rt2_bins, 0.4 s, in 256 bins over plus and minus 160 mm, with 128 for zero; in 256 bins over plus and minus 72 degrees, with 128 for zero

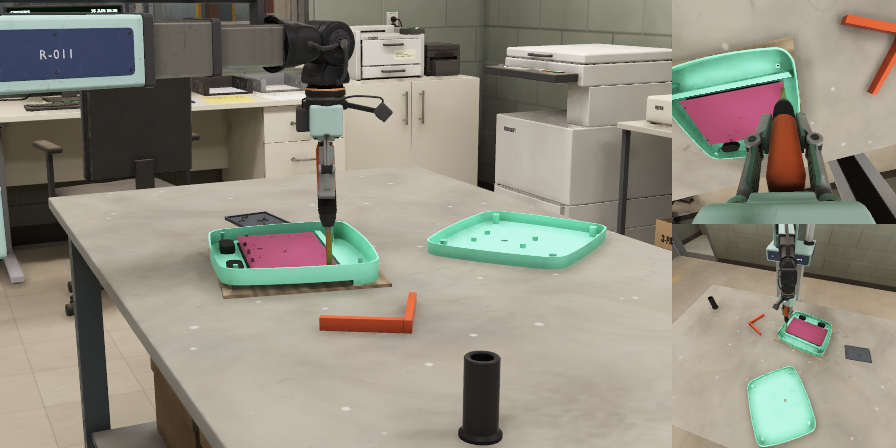R 670 177 165, -1 0 -100, -36 -93 0, 30. Base. Camera 56 -1239 473, 40 89 -23, 91 -41 -1

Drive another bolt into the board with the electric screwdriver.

0 127 128 130 128 128 128 201 128 128 128
